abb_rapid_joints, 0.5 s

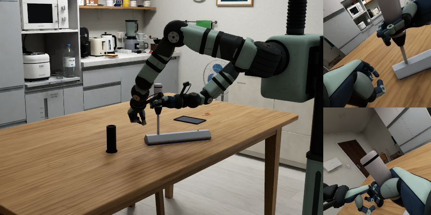R joints 81 -2 35 57 -47 14 18, 586 165 950, -9 100 -3, 100 9 0, 0, tips 13 43 99, 18 45 104, 4 34 99, -9 39 99. L joints 113 25 4 83 -22 -7 -27, 588 232 864, -8 -30 -95, -96 27 0, 3, tips 15 -28 90, 16 -51 91, 5 -37 62, -8 -34 55. Torso joints 746. Base. Camera -524 1474 1326, 61 -76 -23, -78 -63 1
T_ROB_R: MoveAbsJ [81.3,-1.5,35.0,57.1,-47.1,13.5,18.0], vmax, fine, tool0;
T_ROB_R: g_MoveTo 0.0;
T_ROB_R: Set_thumb [13.5,42.7,99.1];
T_ROB_R: Set_index [17.5,45.2,103.9];
T_ROB_R: Set_middle [4.2,33.8,99.3];
T_ROB_R: Set_ring [-9.2,39.0,99.3];
T_ROB_L: MoveAbsJ [113.1,25.1,4.0,83.0,-22.0,-7.1,-27.0], vmax, fine, tool0;
T_ROB_L: g_MoveTo 2.8;
T_ROB_L: Set_thumb [14.8,-28.2,90.2];
T_ROB_L: Set_index [15.5,-50.5,91.5];
T_ROB_L: Set_middle [5.3,-36.8,62.0];
T_ROB_L: Set_ring [-8.4,-33.5,55.0];
Set_torso [745.9];
Set_base [0.0,0.0,0.0];

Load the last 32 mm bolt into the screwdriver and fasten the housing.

T_ROB_R: MoveAbsJ [80.5,-1.7,35.1,56.2,-47.3,13.4,18.1], vmax, fine, tool0;
T_ROB_R: Set_thumb [18.5,66.7,84.0];
T_ROB_R: Set_index [16.3,21.2,89.9];
T_ROB_R: Set_middle [4.2,34.8,100.3];
T_ROB_R: Set_ring [-9.0,37.4,98.7];
T_ROB_L: MoveAbsJ [113.0,25.1,4.1,82.8,-22.0,-7.2,-27.0], vmax, fine, tool0;
T_ROB_L: g_MoveTo 2.7;
T_ROB_L: Set_thumb [14.9,-28.2,90.1];
T_ROB_L: Set_index [15.5,-50.6,91.5];
T_ROB_L: Set_middle [5.2,-36.9,61.3];
T_ROB_L: Set_ring [-8.4,-34.0,54.4];
Set_base [0.0,-0.2,0.0];
